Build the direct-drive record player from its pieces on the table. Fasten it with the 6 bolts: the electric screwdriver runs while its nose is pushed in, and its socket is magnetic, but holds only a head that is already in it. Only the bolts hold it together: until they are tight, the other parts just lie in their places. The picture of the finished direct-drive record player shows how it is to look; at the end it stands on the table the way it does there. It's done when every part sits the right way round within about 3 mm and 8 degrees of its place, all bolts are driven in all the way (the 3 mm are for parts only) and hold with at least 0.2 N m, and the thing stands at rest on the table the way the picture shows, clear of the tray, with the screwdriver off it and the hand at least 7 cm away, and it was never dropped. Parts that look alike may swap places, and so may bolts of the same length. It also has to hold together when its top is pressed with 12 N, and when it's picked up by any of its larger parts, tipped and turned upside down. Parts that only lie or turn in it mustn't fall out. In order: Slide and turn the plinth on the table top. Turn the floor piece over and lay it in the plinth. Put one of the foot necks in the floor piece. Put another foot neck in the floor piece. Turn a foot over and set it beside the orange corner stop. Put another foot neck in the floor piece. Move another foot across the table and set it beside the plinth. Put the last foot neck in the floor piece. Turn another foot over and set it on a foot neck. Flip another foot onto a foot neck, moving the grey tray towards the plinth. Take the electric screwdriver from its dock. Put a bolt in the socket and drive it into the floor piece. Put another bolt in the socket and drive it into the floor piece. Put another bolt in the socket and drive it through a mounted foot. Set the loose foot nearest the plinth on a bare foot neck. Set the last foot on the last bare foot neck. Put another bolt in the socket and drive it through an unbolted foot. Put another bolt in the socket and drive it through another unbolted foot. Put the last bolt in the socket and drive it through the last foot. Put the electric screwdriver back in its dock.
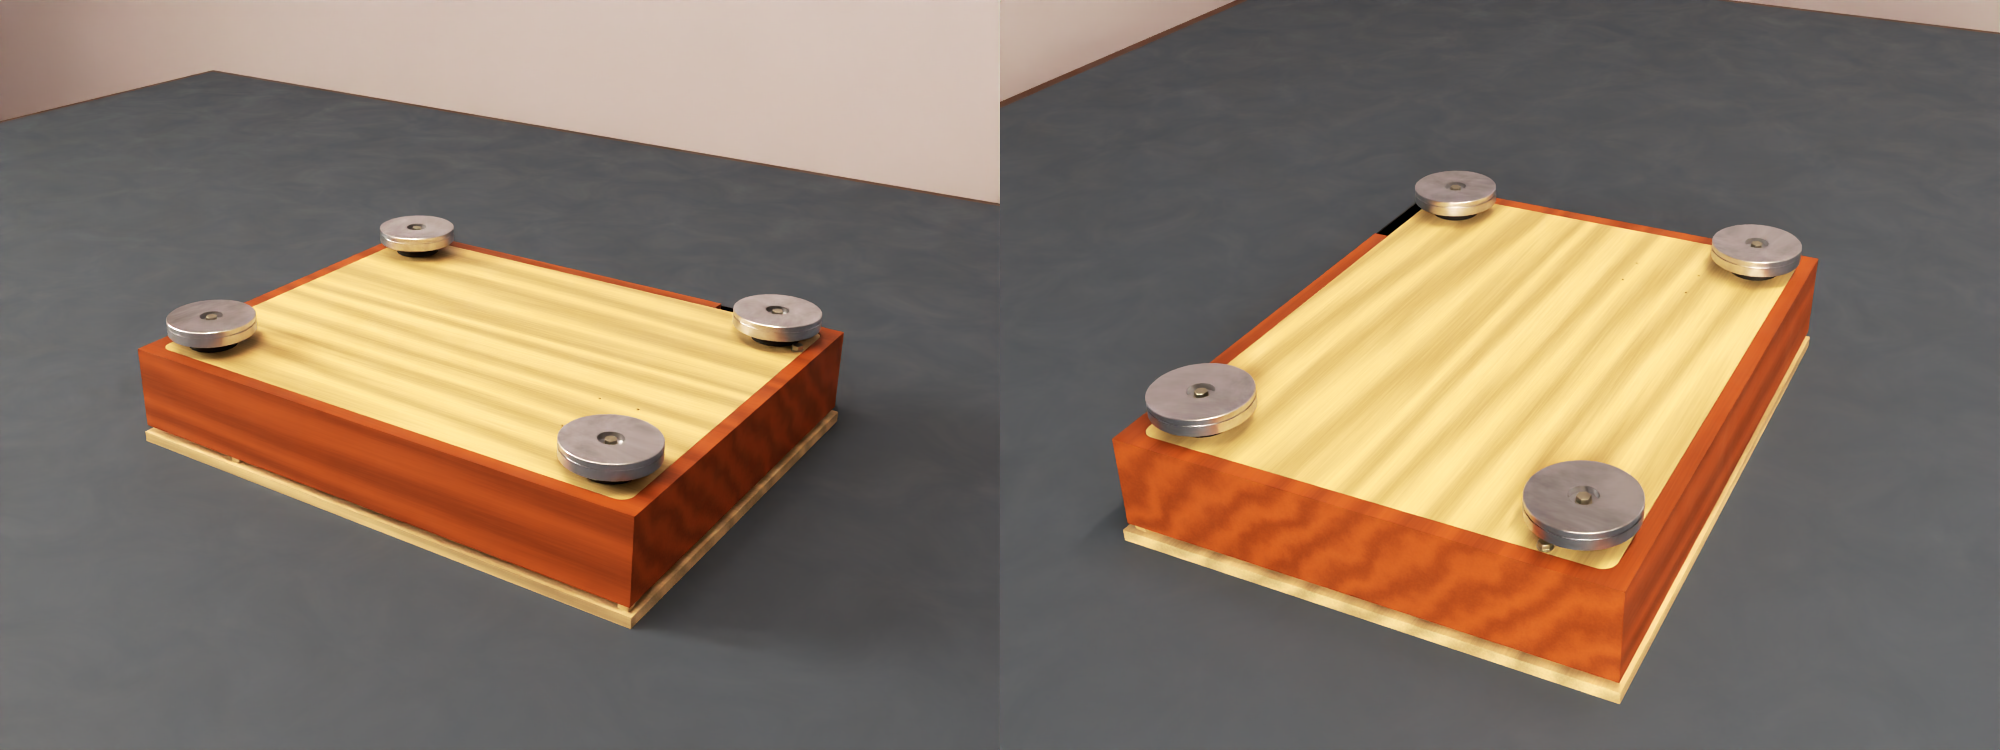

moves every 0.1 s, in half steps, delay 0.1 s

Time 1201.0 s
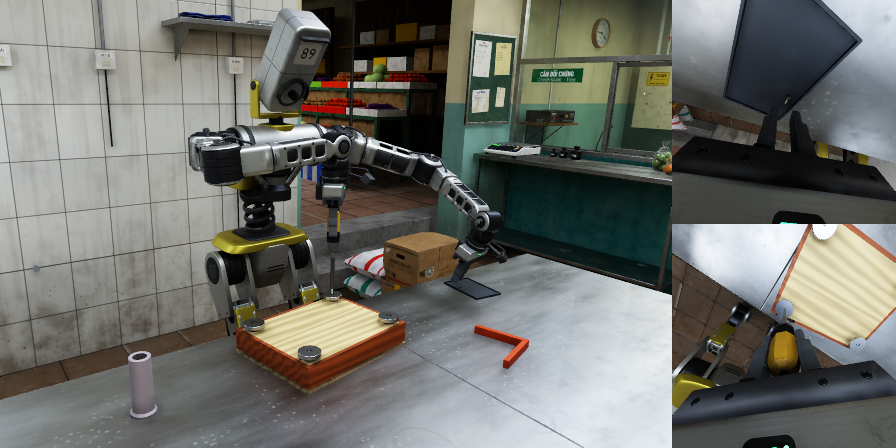C515 R503592570500600501490501401031e444543529 L597644633471591529430500428018e577565672

hold
R502500499
R502502499
R502502499
R502502499
R500504500
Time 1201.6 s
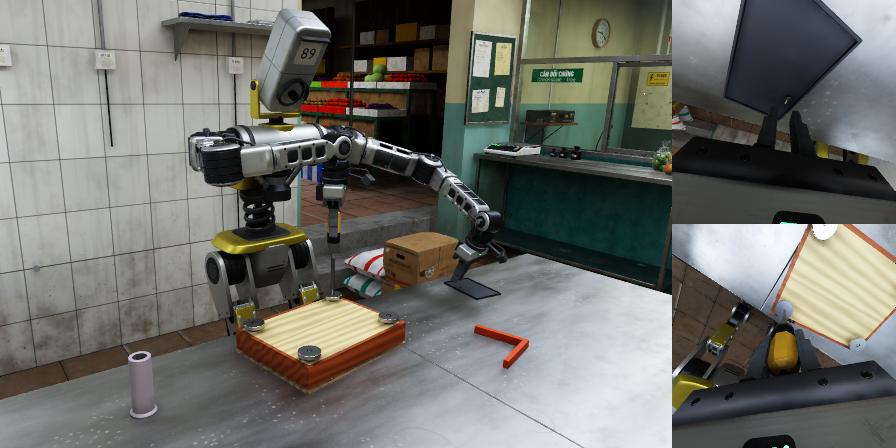C515 R503592570500600501490501401031e444544529 L597644633471591529430500428018e577565672

R500502500
hold
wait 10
R501500502
R502502503
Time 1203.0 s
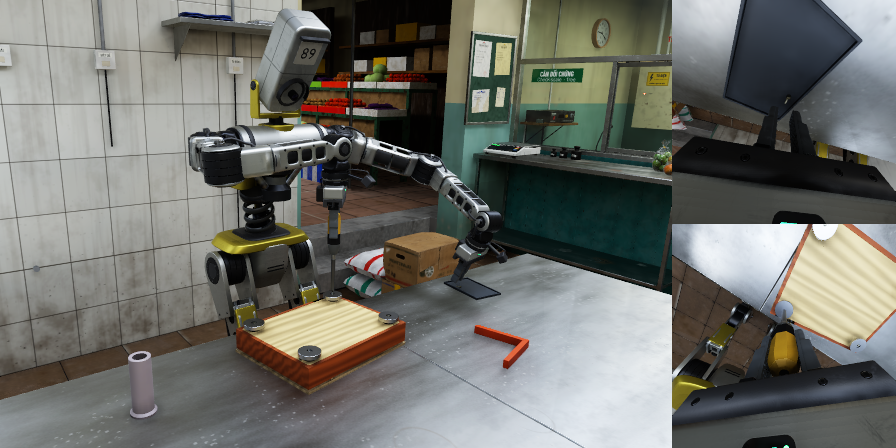C515 R503593570500600501490501401031e444544529 L597644633471591529430500428018e577565672

R502504503
R501504502
R500504500
R500504500
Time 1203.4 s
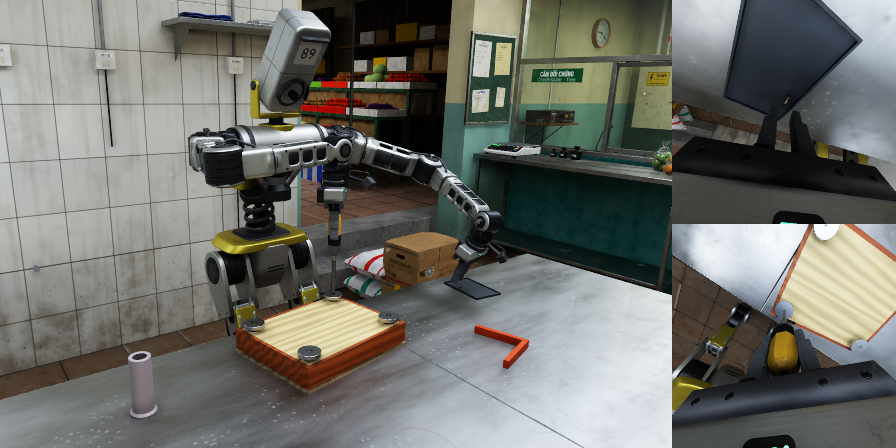C515 R503594570500600501490501401031e444545529 L597644633471591529430500428018e577565672

R500502500
R500502500
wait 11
R500500500
R502498499
hold
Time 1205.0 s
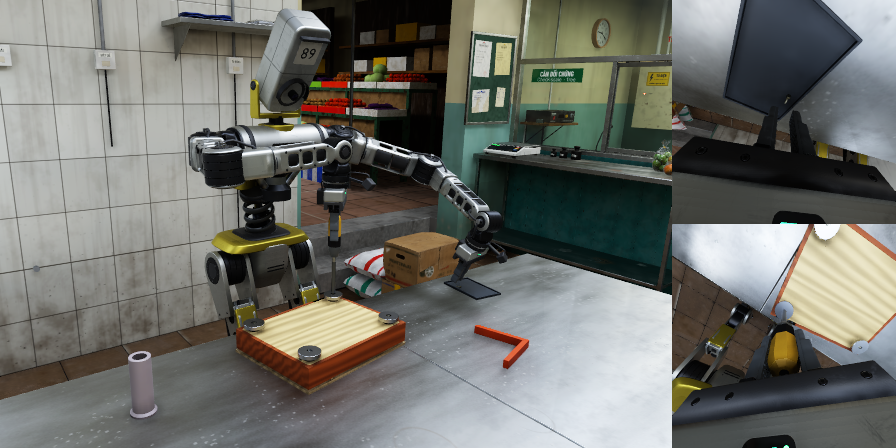C515 R503595570500600501490501401031e444545529 L597644633471591529430500428018e577565672

R501498502
hold
R498498501
R497500499
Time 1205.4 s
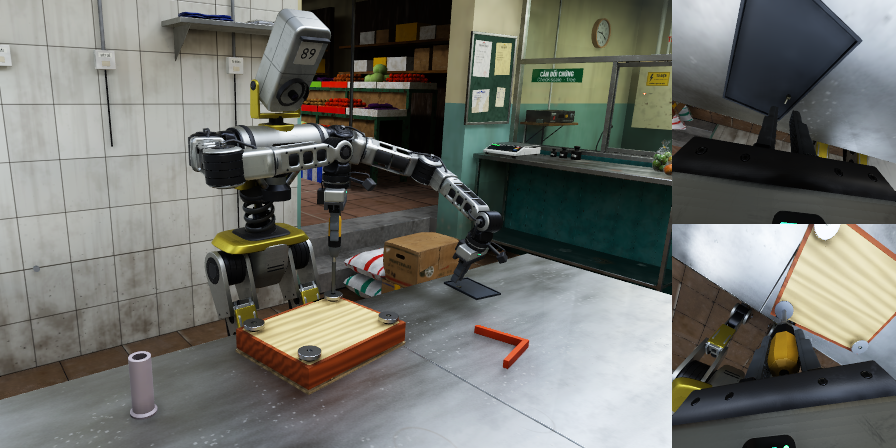C515 R503595570500600500490500401031e444545529 L597644633471591529430500428018e577565672

R499500498
R502500499
R503498501
R502498503
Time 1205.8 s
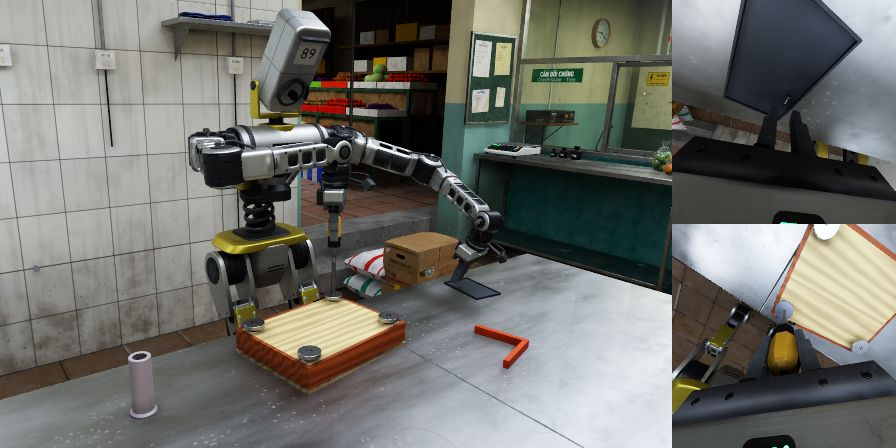C515 R503595570500600501490501401031e444545529 L597644633471591529430500428018e577565672

R499498503
R497498502
R499498498
R501498497
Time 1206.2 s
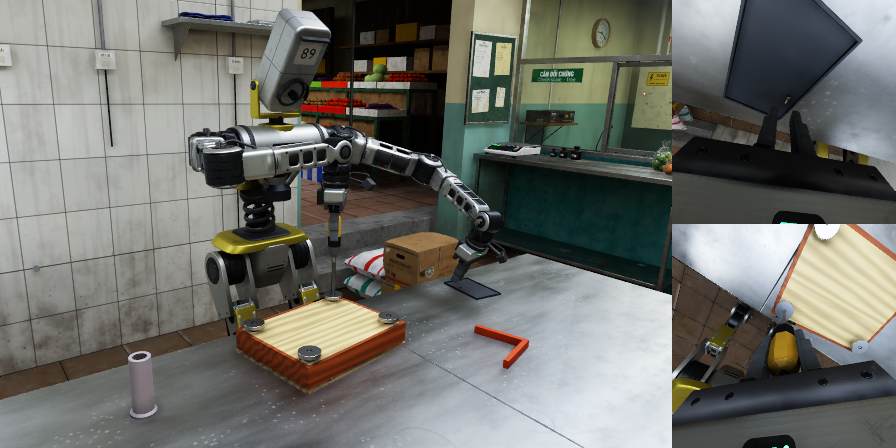C515 R503595570500600500490500401031e444545529 L597644633471591529430500428018e577565672

hold
R501498502
R499498503
hold
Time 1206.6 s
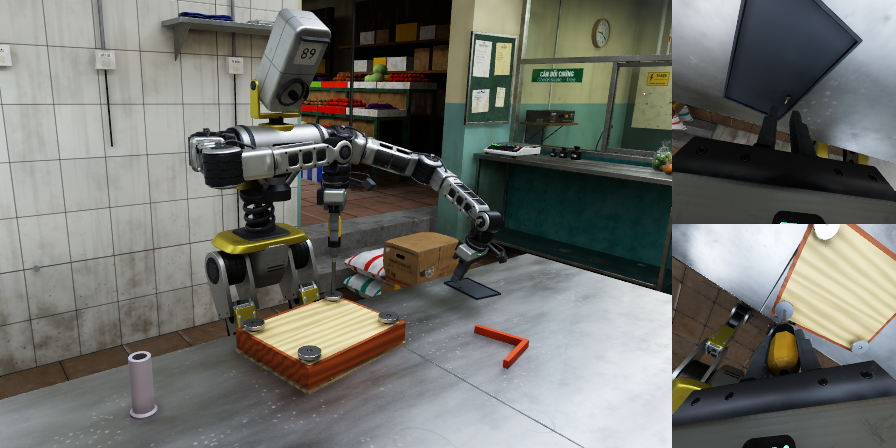C515 R503595570500600501490501401031e444545529 L597644633471591529430500428018e577565672

R498500501
R500502500
hold
hold
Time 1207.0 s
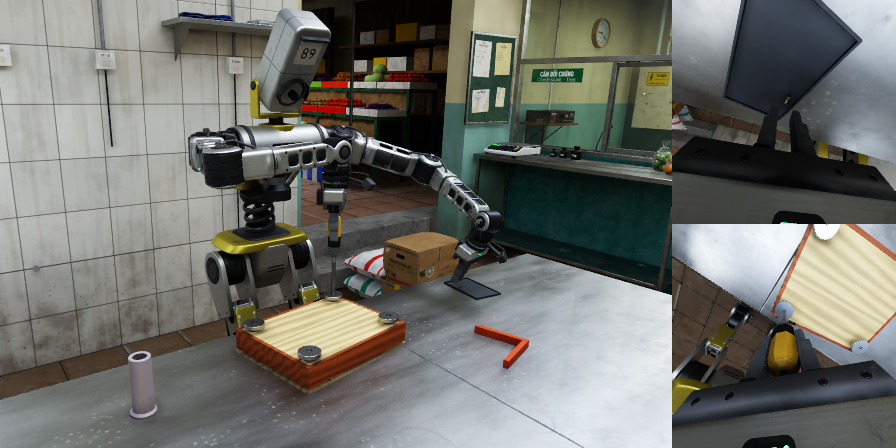C515 R503595570500600500490500401031e444545529 L597644633471591529430500428018e577565672

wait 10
R500502500
R500504500
R500506500
R500508500
hold
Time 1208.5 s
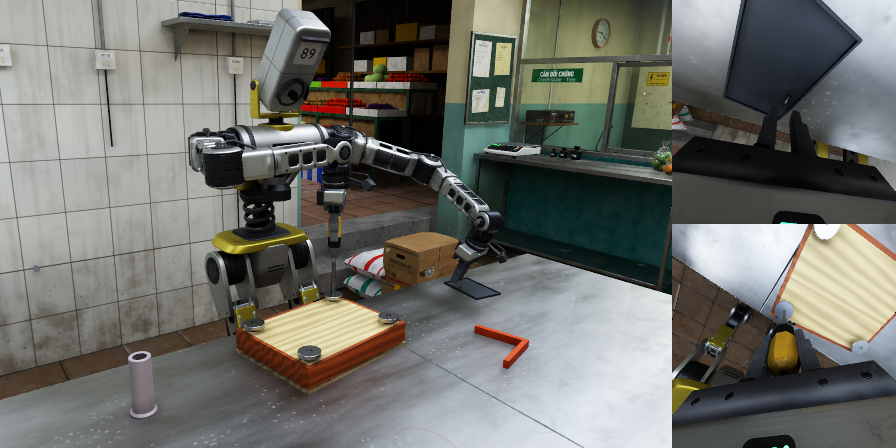C515 R503595570500600500490500401031e444545529 L597644633471591528430500428018e577565672

R500506500
hold
hold
hold
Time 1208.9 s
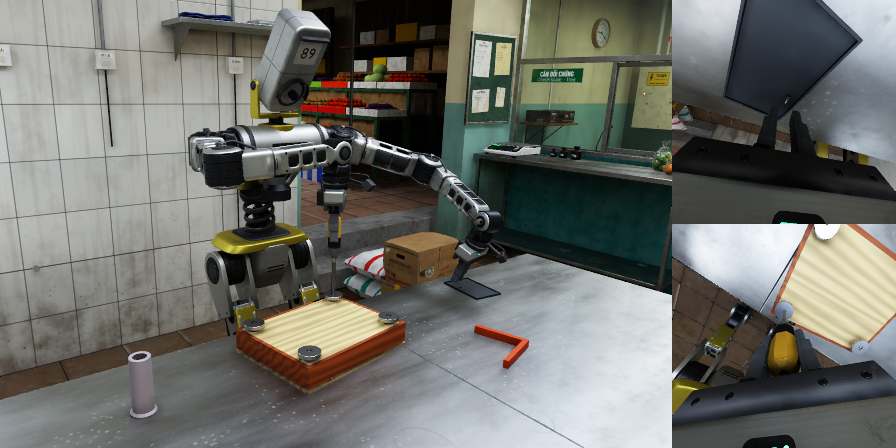C515 R503595570500600500490500401031e444545529 L597644633471591528430500428018e577565672

R500506500
hold
hold
hold
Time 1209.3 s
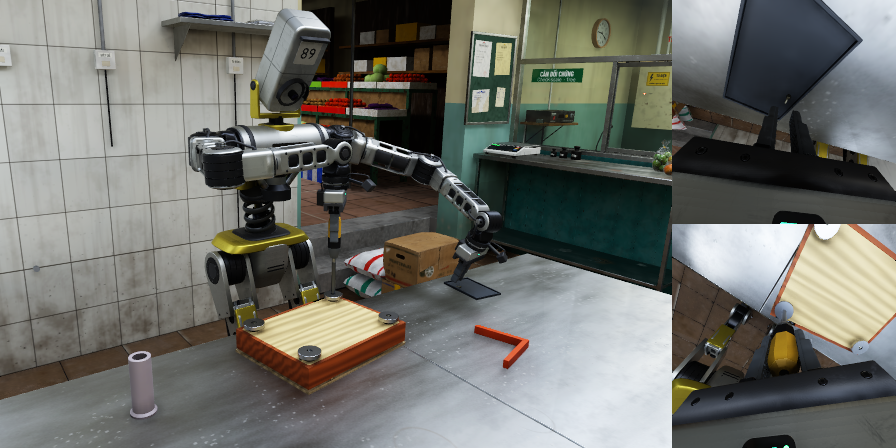C515 R503596570500600500490500401031e444545529 L597644633471591529430500428018e577565672

R500506500
hold
hold
R500506500
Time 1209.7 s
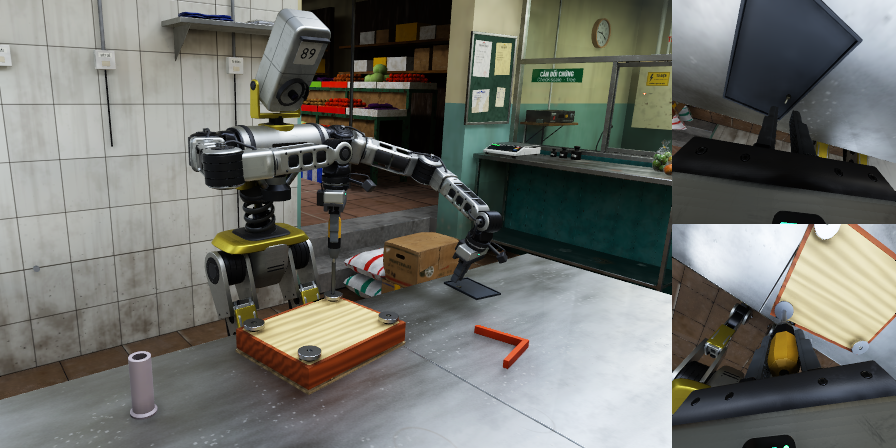C515 R503596570500600500490500401031e444545529 L597644633471591529430500428018e577565672

hold
hold
R500506500
hold
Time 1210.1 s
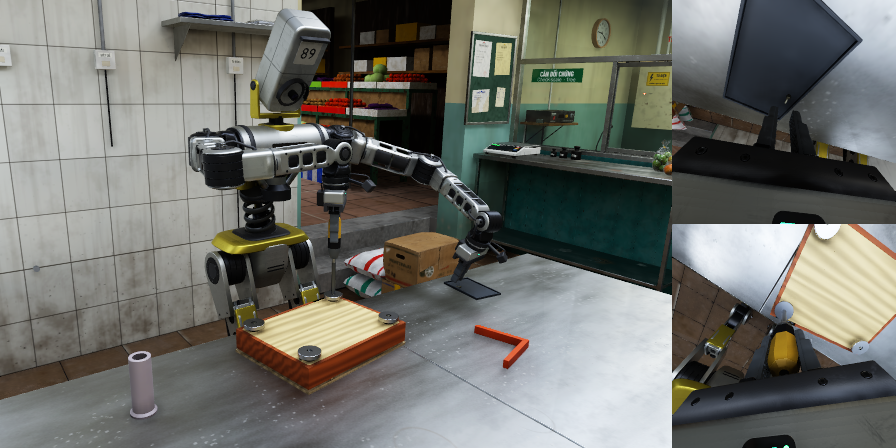C515 R503596570500600500490500401031e444545529 L597644633471591529430500428018e577565672

R500502500
R500498500
hold
hold
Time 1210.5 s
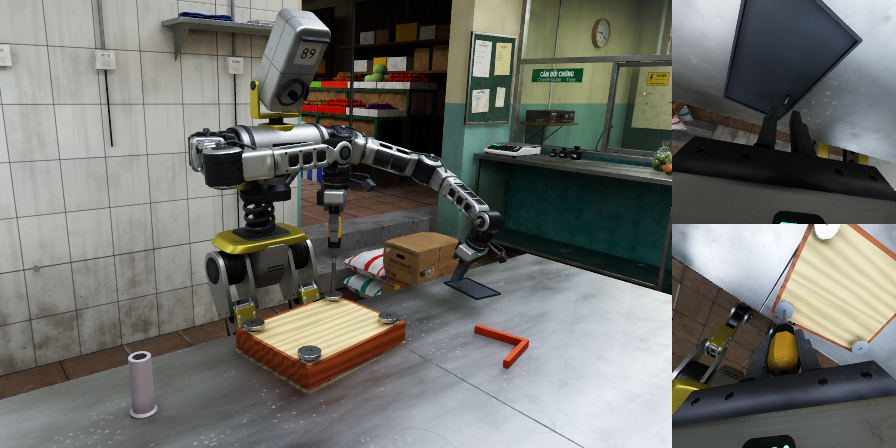C515 R503595570500600500490500401031e444545529 L597644633471591529430500428018e577565672

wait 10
R500506500
R500508500
R500508500
R500508500
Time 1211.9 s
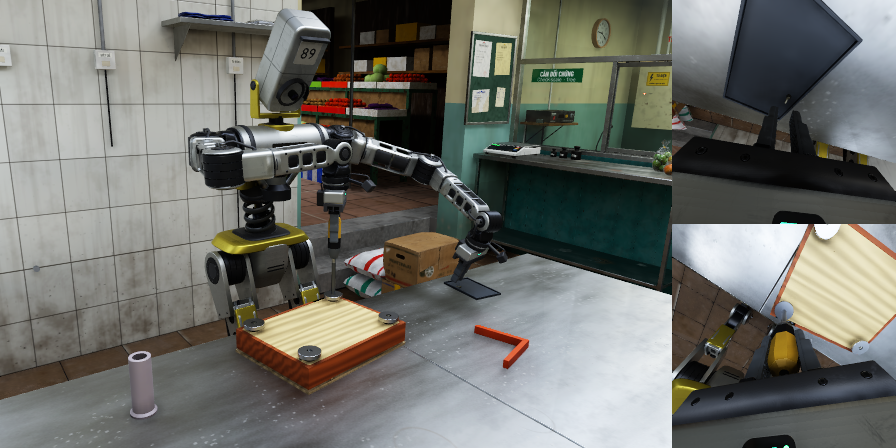C515 R503596570500600500490500401031e444545529 L597644633471591528430500428018e577565672

hold
hold
hold
hold
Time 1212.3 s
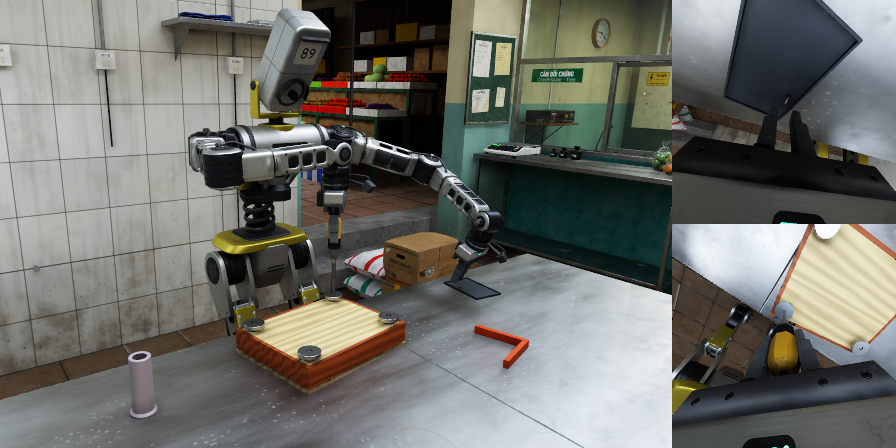C515 R503596570500600500490500401031e444546529 L597644633471591528430500428018e577565672

R500506500
hold
hold
hold
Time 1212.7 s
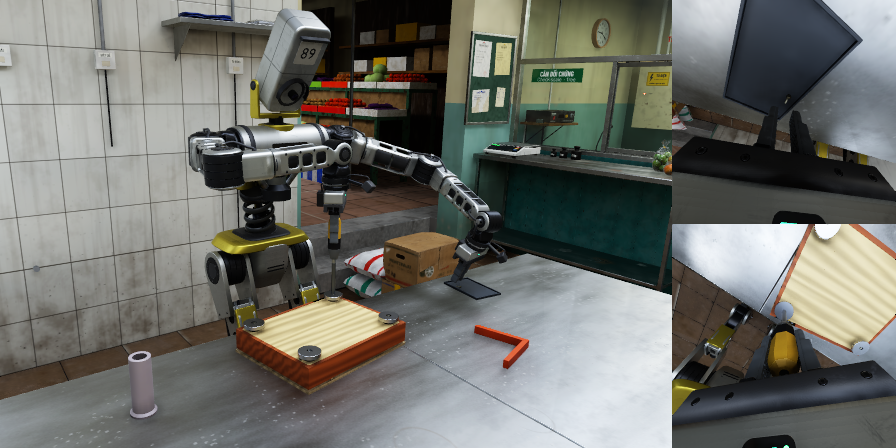C515 R503596570500600500490500401031e444546529 L597644633471591529430500428018e577565672

hold
R500506500
hold
hold
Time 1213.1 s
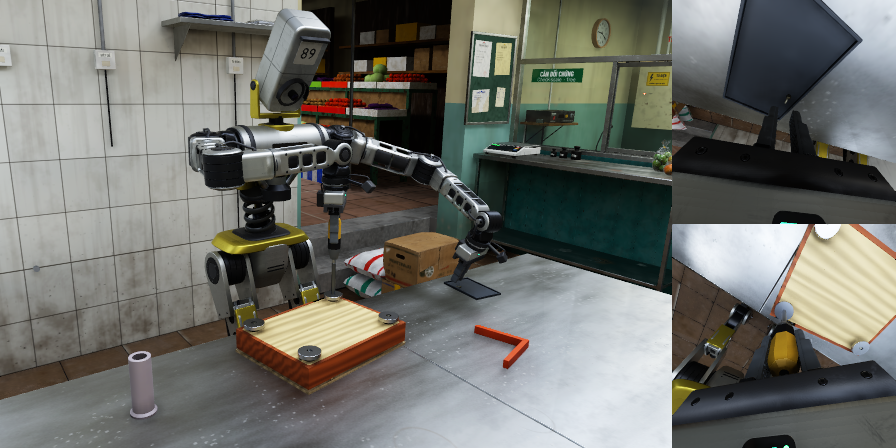C515 R503596570500600500490500401031e444546529 L597644633471591528430500428018e577565672

R500506500
hold
R500506500
hold
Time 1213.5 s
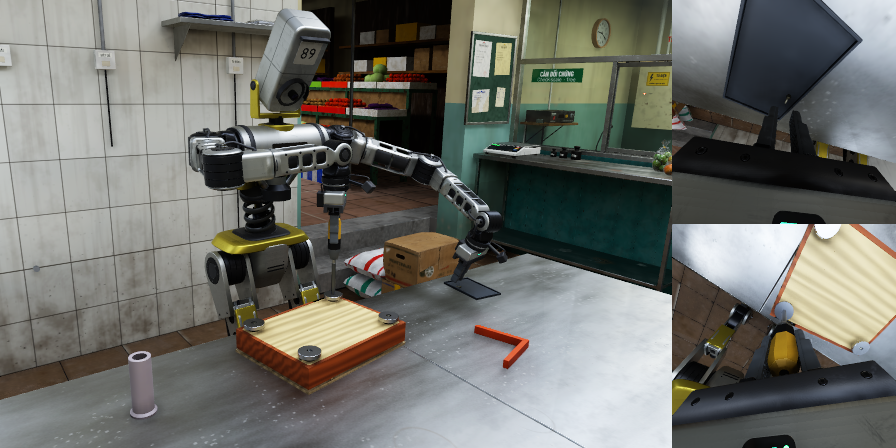C515 R503596570500600500490500401031e444546529 L597644633471591528430500428018e577565672

R500506500
hold
R500506500
hold
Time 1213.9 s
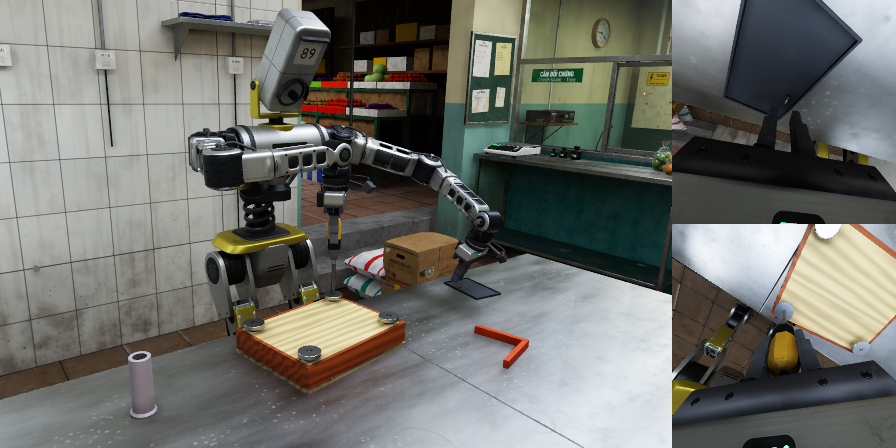C515 R503596570500600500490500401031e444546529 L597644633471591528430500428018e577565672

R500506500
hold
hold
R500506500
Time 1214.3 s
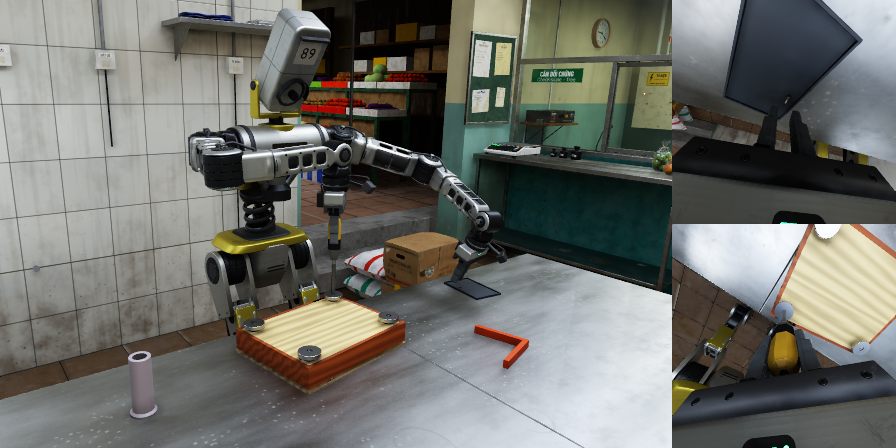C515 R503597570500600500490500401031e444546529 L597644633471591528430500428018e577565672

hold
hold
hold
hold
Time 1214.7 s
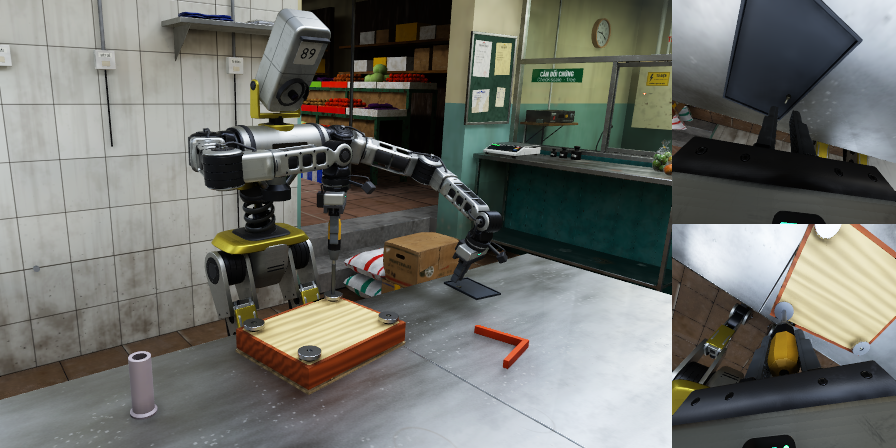C515 R503597570500600500490500401031e444546529 L597644633471591528430500428018e577565672

hold
hold
R500506500
hold
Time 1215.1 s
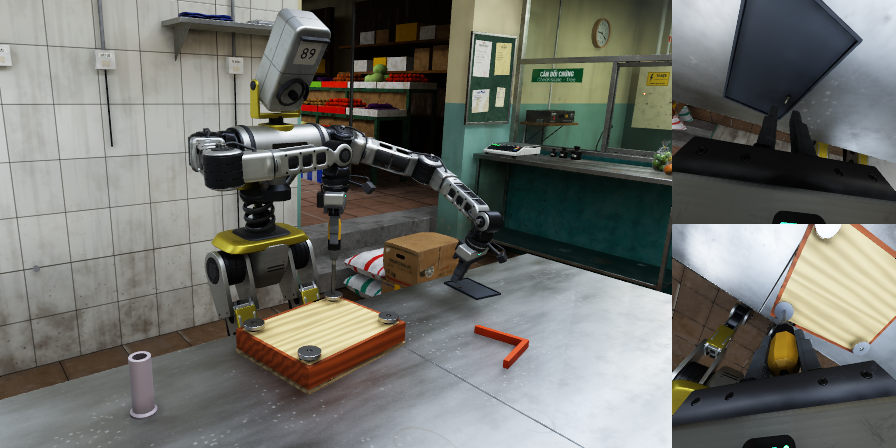C515 R503597570500600500490500401031e444546529 L597644633471591528430500428018e577565672

R500506500
R500506500
hold
hold
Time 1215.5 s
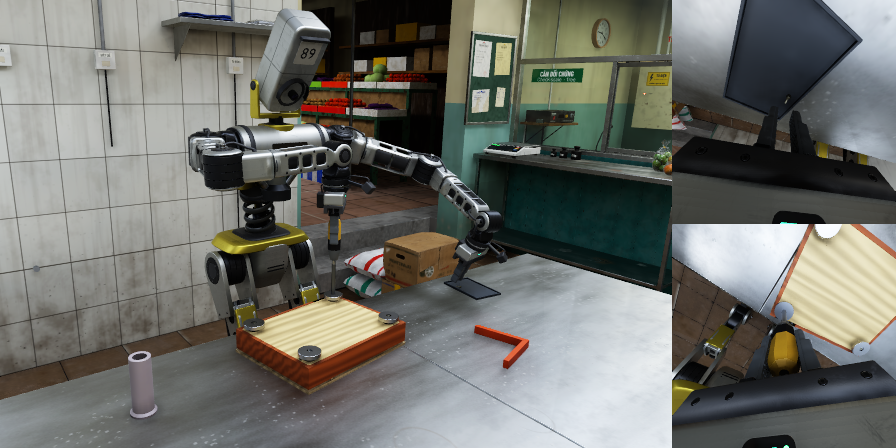C515 R503597570500600500490500401031e444546529 L597644633471591528430500428018e577565672

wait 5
R500502500
R500492500
R500480500
R499466498
R499456498
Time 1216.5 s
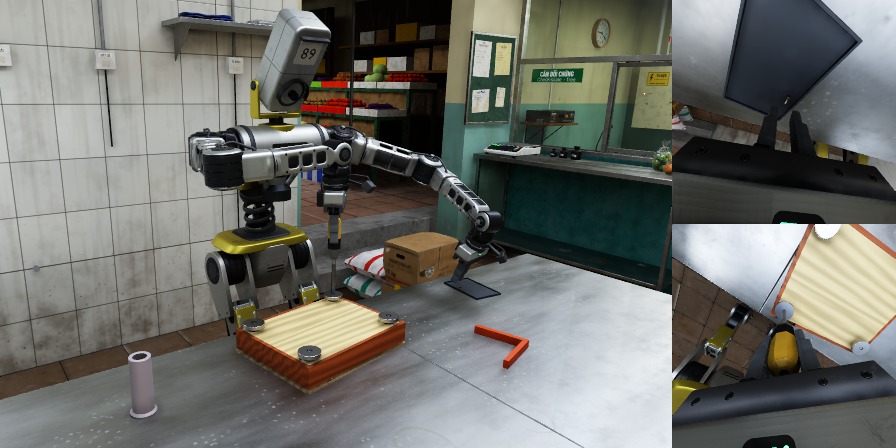C515 R503594570500600501490501401031e444544529 L597644633471591529430500428018e577565672

R500458500 L500500500
R503468501
R501484502
hold
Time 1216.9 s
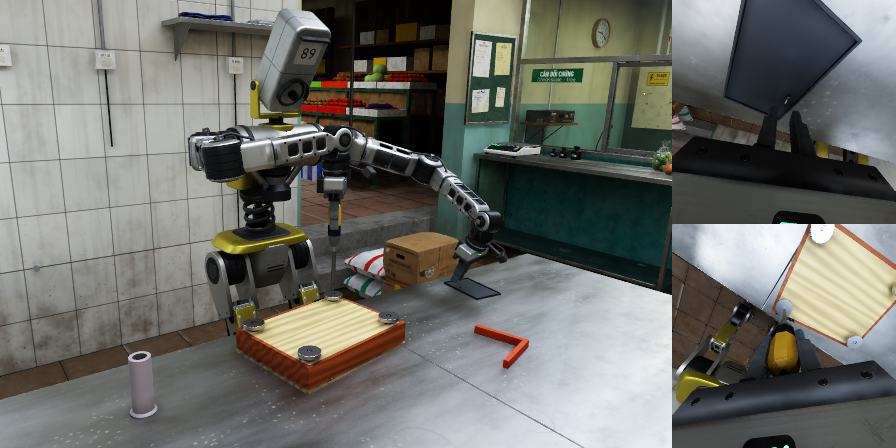C515 R503587570500600501490501401031e444541529 L597644633471591529430500428018e577565672

R500498500
hold
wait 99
L500500500500502500492
L502508499500510500500
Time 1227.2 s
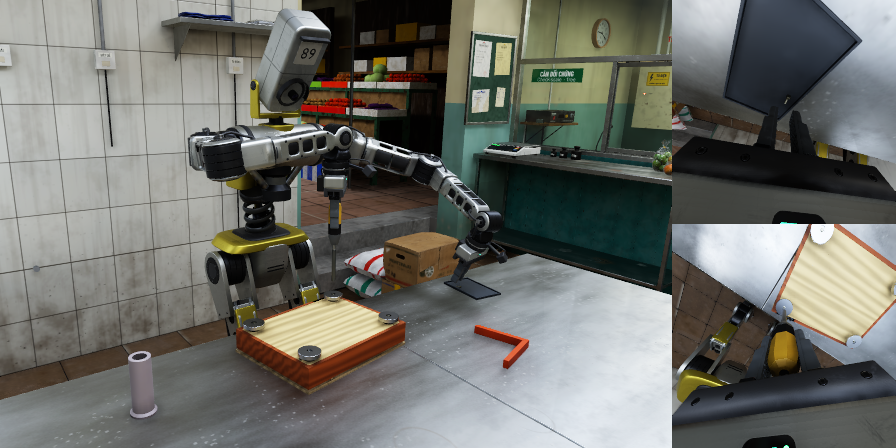C515 R503587570500600501490501401031e444541529 L597644633471591529430500428018e577565672

L506520498500518500500
L506524498501516502500
L503518501
L500510500
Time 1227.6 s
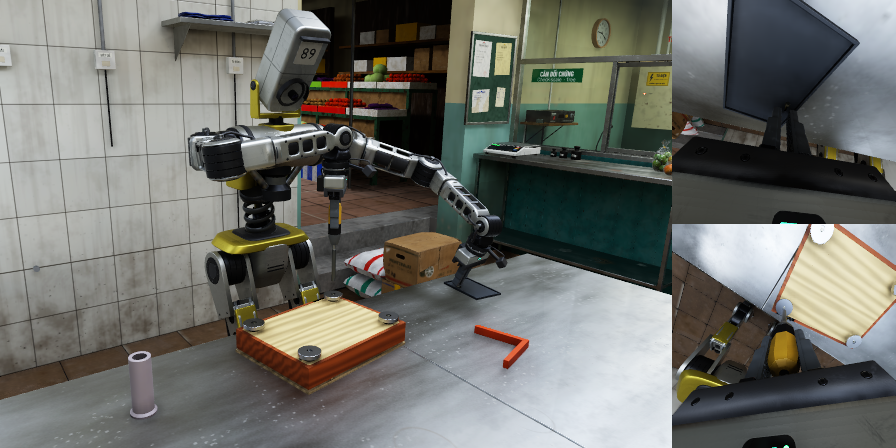C515 R503587570500600501490501401031e444541529 L598647632473591532423500436009e576567669

hold
hold
L501508502499500498491
hold
hold
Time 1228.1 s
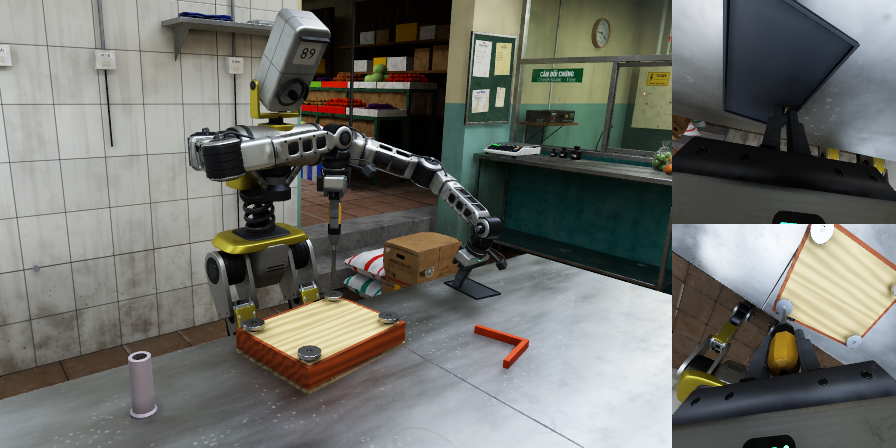C515 R503587570500600501490501401031e444541529 L598648632474591531423500436010e576567669

hold
hold
hold
hold
hold
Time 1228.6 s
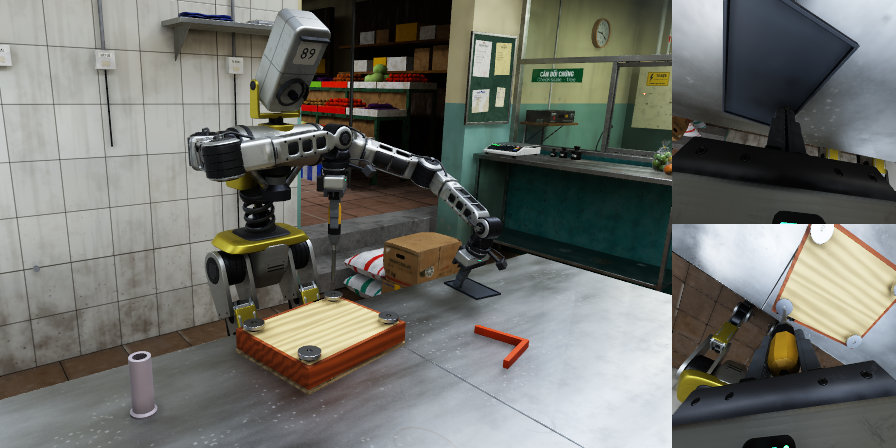C515 R503587570500600501490501401031e444541529 L598648632474591531423500436002e576567669

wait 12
L501500502
L505490504
L511486509
L519490511
L518500509
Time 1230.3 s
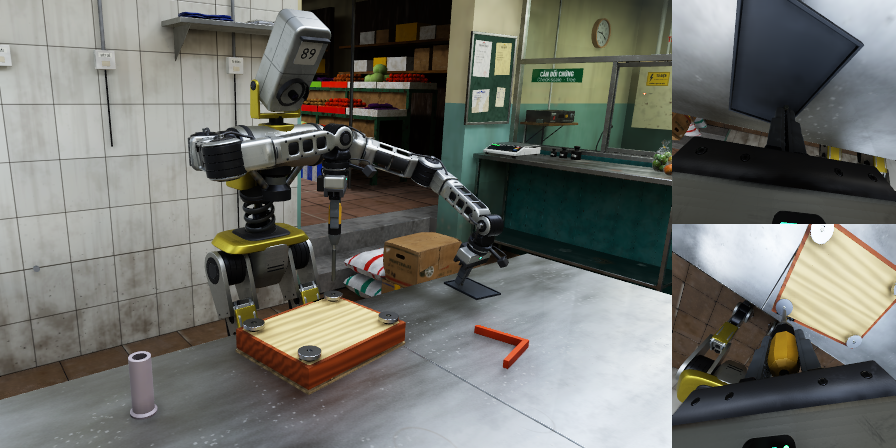C515 R503587570500600501490501401031e444541529 L601646634474591531423500436002e577566670

L511508505
L502510503500500500515
L501504502500500500510
L500502500
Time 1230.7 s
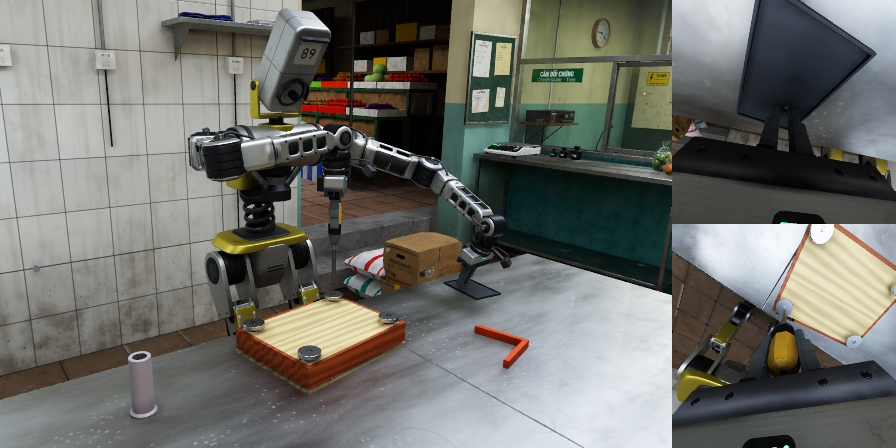C515 R503587570500600501490501401031e444541529 L602647635474591531423500436012e576567669

hold
L500498500492500491503
L501494502474500476500
L502490503462500468504
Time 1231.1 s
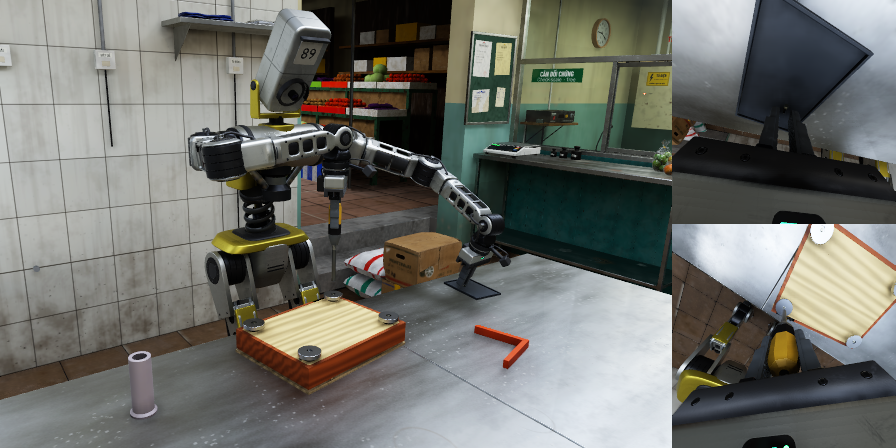C515 R503587570500600501490501401031e444541529 L602647634482595523423501436015e577565677

L503488501458500466500
L501490497467500472500
L499494498484500487500
hold
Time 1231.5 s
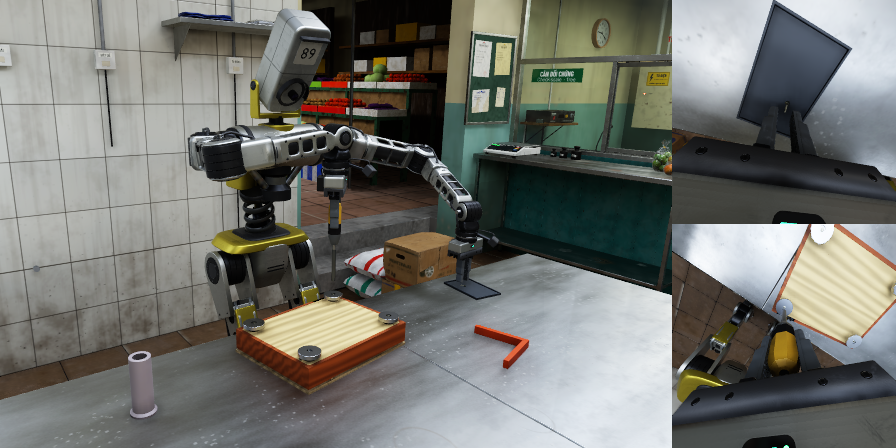C515 R503587570500600501490501401031e444541529 L603645634501600501423501436018e574559693

hold
hold
hold
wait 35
L500504500498500501494
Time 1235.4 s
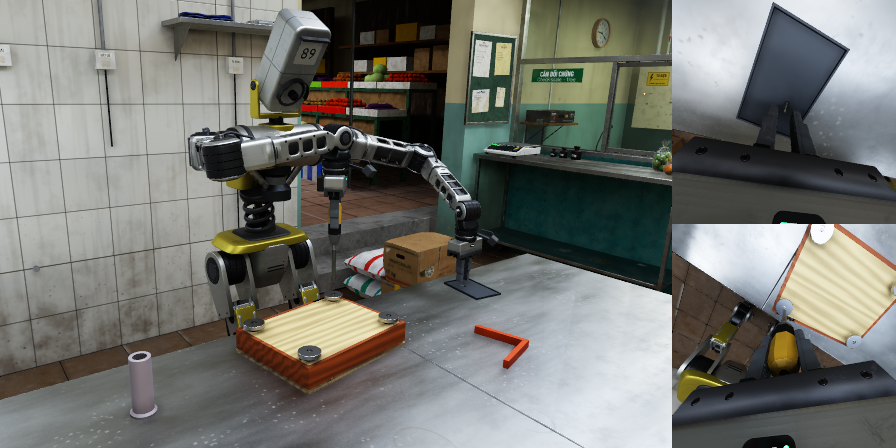C515 R503587570500600501490501401031e444541529 L603645634500600501423501436018e574559693

L497514499498498501500
L497522499
L497520499e503502491
L499514498
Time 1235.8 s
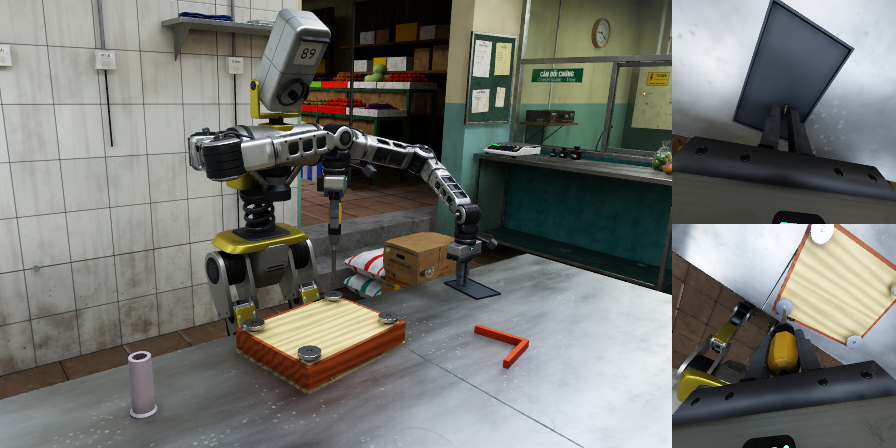C515 R503587570500600501490501401031e444541529 L602649634500600500424500435012e575560692

L500506500
hold
hold
L498502501500500500488
hold
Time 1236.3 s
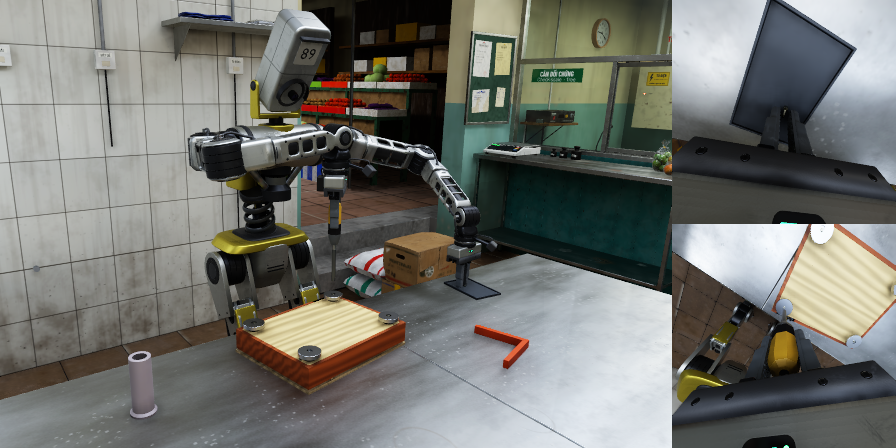C515 R503587570500600501490501401031e444541529 L602649634500600500424500435012e575560691

hold
hold
hold
hold
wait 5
